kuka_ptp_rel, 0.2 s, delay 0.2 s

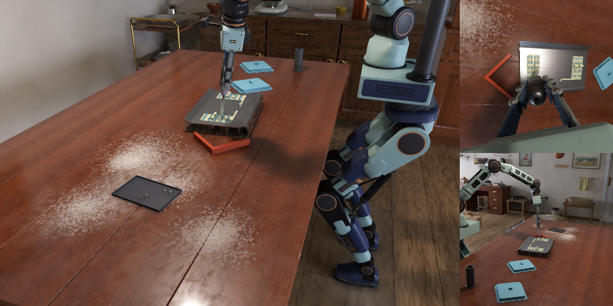R joints -45 40 1 77 -19 65 31, 493 364 181, 20 -19 -96, 36 -90 26, 36. Torso joints 304. Base. Camera 100 1425 554, 29 -82 -49, -94 -34 0

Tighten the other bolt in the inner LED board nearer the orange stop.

PTP_REL {A1 4.10, A2 -0.01, A3 1.71, A4 -0.78, A5 3.43, A6 0.23, A7 -4.53}
GRIP(0.2)
